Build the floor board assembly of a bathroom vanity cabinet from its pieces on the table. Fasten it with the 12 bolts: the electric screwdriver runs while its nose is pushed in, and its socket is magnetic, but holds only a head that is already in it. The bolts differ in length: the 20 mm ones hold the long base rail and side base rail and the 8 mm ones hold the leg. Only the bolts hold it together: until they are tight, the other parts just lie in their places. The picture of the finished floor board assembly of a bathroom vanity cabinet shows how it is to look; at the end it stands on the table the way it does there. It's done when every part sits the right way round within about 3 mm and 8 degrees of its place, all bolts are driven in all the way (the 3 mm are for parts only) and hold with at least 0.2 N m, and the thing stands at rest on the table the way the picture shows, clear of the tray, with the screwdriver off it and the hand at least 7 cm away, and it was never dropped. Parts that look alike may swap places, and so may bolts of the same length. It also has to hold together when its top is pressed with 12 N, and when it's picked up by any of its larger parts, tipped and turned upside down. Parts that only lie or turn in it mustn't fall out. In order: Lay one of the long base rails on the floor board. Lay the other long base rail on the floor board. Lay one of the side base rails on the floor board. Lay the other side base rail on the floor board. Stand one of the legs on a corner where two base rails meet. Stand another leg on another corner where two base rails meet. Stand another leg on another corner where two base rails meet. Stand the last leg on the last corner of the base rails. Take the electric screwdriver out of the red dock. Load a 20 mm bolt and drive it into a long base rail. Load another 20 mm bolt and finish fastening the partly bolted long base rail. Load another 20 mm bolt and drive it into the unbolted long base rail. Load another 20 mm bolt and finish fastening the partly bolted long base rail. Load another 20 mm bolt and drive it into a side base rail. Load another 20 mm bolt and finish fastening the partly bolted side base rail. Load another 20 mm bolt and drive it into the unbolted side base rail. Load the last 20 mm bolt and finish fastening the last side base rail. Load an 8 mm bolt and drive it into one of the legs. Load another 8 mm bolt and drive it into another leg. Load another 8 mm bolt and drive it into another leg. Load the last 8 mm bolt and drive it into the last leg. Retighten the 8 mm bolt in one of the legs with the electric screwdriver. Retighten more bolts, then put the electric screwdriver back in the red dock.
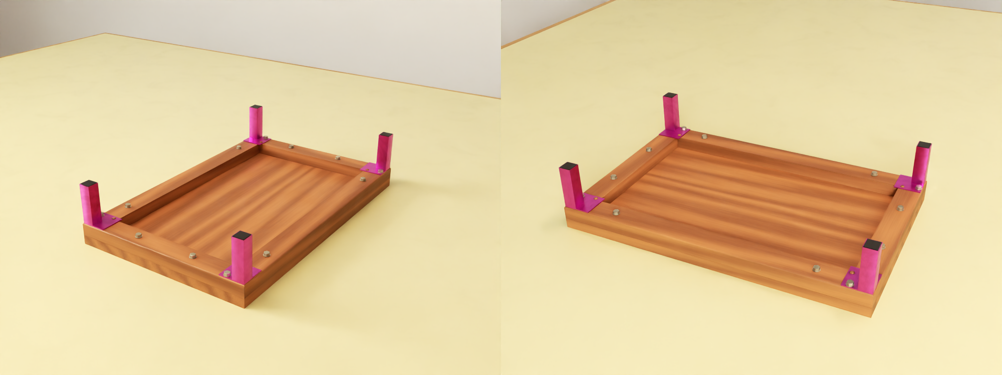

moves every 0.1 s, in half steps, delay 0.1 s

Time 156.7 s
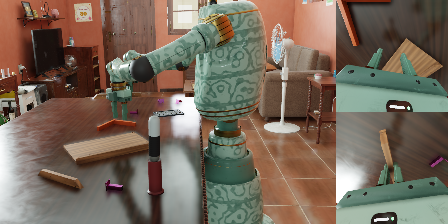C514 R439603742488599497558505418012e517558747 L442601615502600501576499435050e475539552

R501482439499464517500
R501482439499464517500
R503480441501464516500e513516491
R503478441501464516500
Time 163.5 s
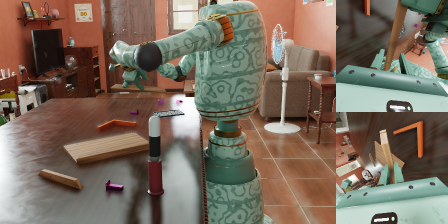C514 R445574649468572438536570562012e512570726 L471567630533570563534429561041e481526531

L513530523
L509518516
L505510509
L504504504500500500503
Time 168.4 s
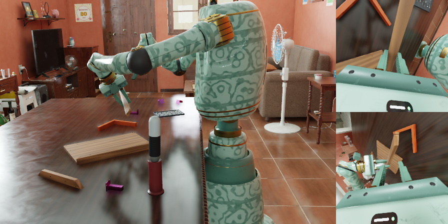C514 R452562660468572438536570562035e512563738 L448586618543585530588454506023e473532549

L442526463499554528500
L442526463500552527500
L441524462500552527500
L438524462499552528500
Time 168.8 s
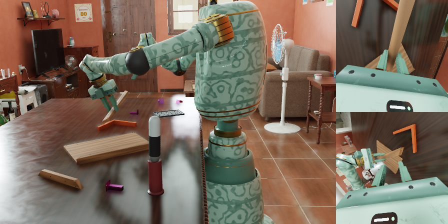C514 R452562660468572438536570562035e512563738 L435592610535593515590471469023e471533556

L435526465499554528500
L435526465499552528500
L436526466500552527500
L443528468500548527500
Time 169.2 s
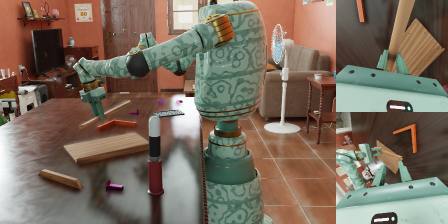C514 R452562660468572438536570562035e512563738 L421597602520598503575487435023e471536560

L453530472500540524500
L465532480499530517500
L476532489499520511500
L486526494501510507500
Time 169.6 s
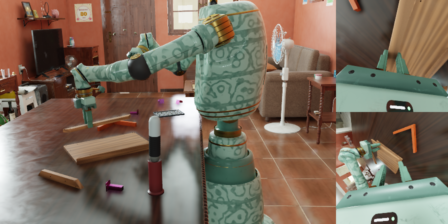C514 R452562660468572438536570562035e512563738 L411604597506600500553497415023e472539562

L494518497
L500510500500500503500
hold
hold
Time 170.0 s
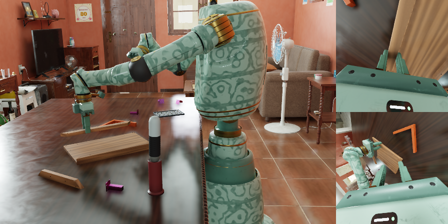C514 R452562660468572438536570562035e512563738 L409608596503600500549499413023e472541563

hold
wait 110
L501498499
L505502493
L509506483
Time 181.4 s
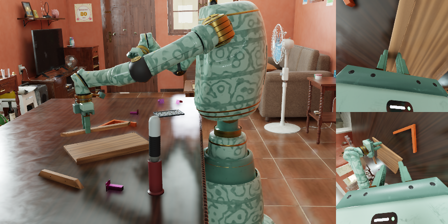C514 R452562660468572438536570562035e512563738 L409609596502600500549499413023e472541563

L514510474
L518514470e510504466
L517518471
L511516476
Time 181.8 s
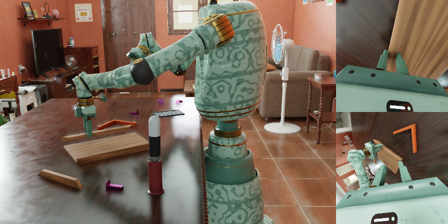C514 R452562660468572438536570562035e512563738 L412611590502600500549499413023e474542557

L506512486
L503508494
hold
hold
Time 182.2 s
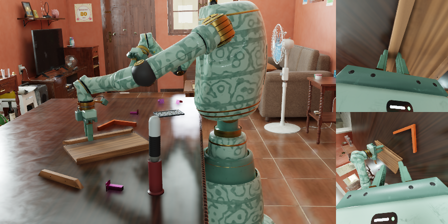C514 R452562660468572438536570562035e512563738 L413614588502600500549499413023e476543554

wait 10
L501500501
L501502501
L503504500
L503506500
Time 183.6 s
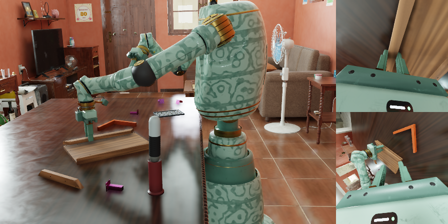C514 R452562660468572438536570562035e512563738 L413615588502600500549499413023e476543555

L501506501
L501504501
L500504500
L501508499
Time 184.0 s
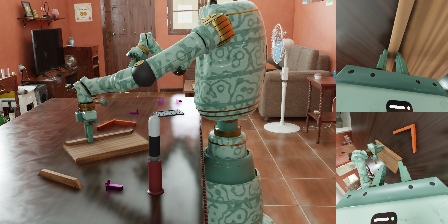C514 R452562660468572438536570562035e512563738 L413616588503600500549499413023e476544555

L503508500
L503510500
L500500500500500500500
hold
hold
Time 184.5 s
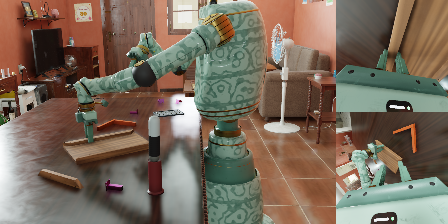C514 R452562660468572438536570562035e512563738 L413616588502600500549499413023e476544555

hold
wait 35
L501500501500500500515
L501500501499500499513
hold
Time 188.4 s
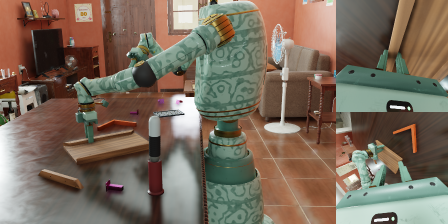C514 R452562660468572438536570562035e512563738 L413616588502600500549499413031e476544555

hold
hold
L501494501
L501490501501500501504
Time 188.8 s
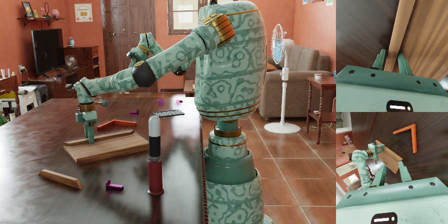C514 R452562660468572438536570562035e512563738 L413616588503600499549498413036e476544556

L501476499
L503462497500500500507
L501450499
L501448499499500499503
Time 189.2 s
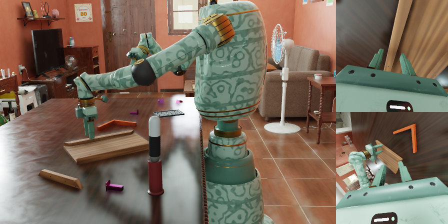C514 R452562660468572438536570562035e512563738 L413610588502600500549499413047e476542553

L499456499
L500472500
L501486499
hold
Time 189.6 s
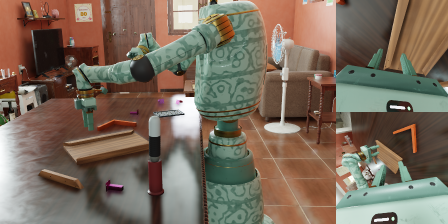C514 R452562660468572438536570562035e512563738 L413602588503600499549498413050e475538551

hold
hold
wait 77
B500505504
B500517511
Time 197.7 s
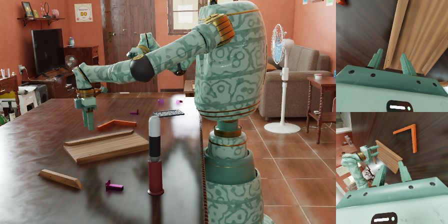C514 R452562660468572438536570562035e512563738 L413602588503600499549498413050e475538551

B499529518
L500500492 B499540525
B499547530
B498550532
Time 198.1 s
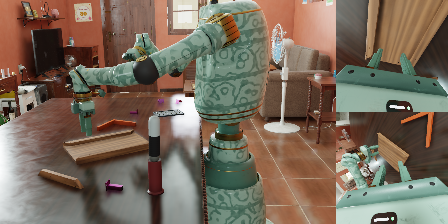C514 R450562638472572436532570564035e506563723 L416601564503600499554498416050e479538534

B498548531
B499543528
B500534522
B500522514
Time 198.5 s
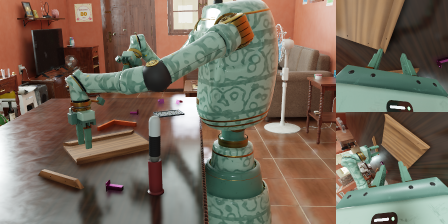C514 R450562608478572434526569567035e498563697 L423602531503600500561498421050e488538506

B500511507
B503511508
B507523516
B512536525
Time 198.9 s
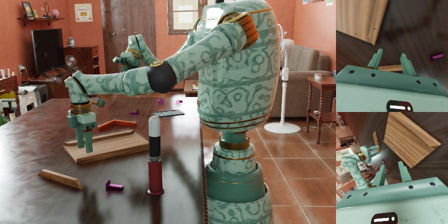C514 R449561599479571433524570567035e495563688 L425601522503600499564498423050e492538497

B515546532
B516551536
B516550535
B514545531
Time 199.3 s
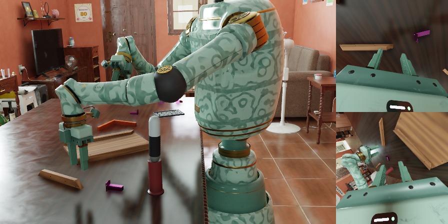C514 R445562565486572432517570570035e483563662 L429602486503600500571498430050e497538471

B511536525
B507523516
hold
hold
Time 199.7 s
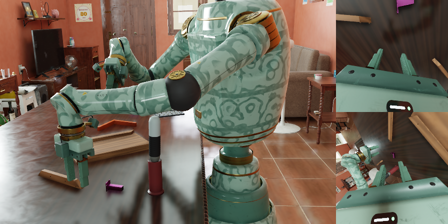C514 R445562544491572431512569571035e476563639 L434602463503600501575499434050e504538450

hold
hold
hold
hold
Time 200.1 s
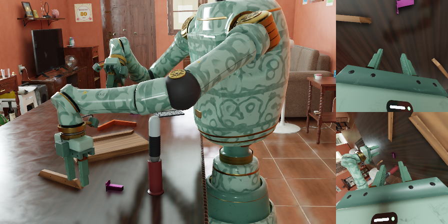C514 R445562544491572431512570571035e476563639 L434602464503600501575498434050e504538450

hold
hold
hold
hold
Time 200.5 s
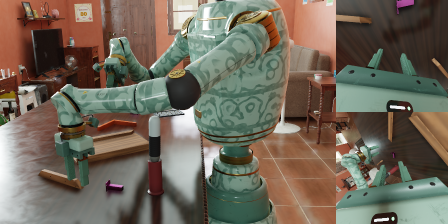C514 R445562545491572431512570571035e476563639 L433601464503600500575498434050e504538450

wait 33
L506500495500498500500
L512500486500494500500
L523498471500488500500
L533496459500482500503
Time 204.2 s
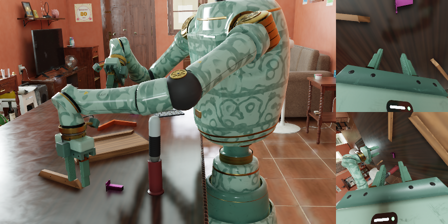C514 R445562545491572431512570571035e476563639 L435602463503600500577498436050e505538449

L544496444500476500500
L550498433500472500494
L553498427500470500500
L556498427500468500500
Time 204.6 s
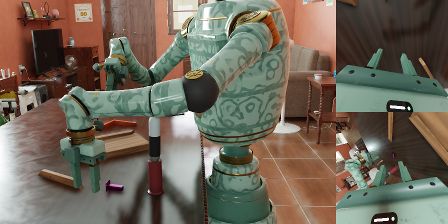C514 R445562545491572431512570571035e476563639 L443601451502600501587498450047e514537440

L558498428500468500500
L558500428500470500497
L556500427501470499500
L556498427501470499500
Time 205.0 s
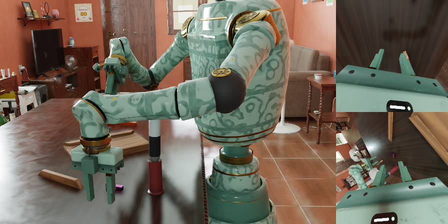C514 R445562545491572431512570571035e476563639 L456601435502600501596499472044e528535431

L556496425500468500500
L556496427500468500500
L554496426500468500500
L556498427500470500497
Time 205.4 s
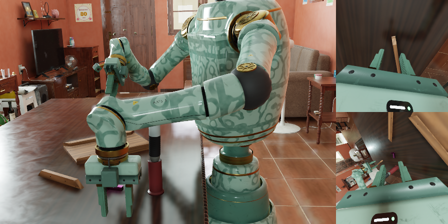C514 R445562545491572431512570571035e476563639 L468601419501600502600499496044e539532425

L555496430500470500500
L555496430500470500500
L551498437500472500500
L545498445500476500500
